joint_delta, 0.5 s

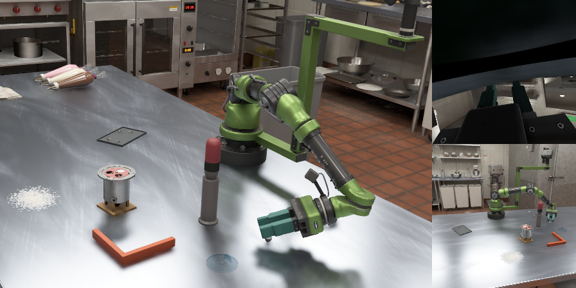R joints -63 73 32 65 -139 138 -90, 267 425 37, 80 -50 -32, 53 85 0, 28. Camera 1037 1230 657, -57 -74 -36, -81 59 6

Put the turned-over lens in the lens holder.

R634470703526542300476502
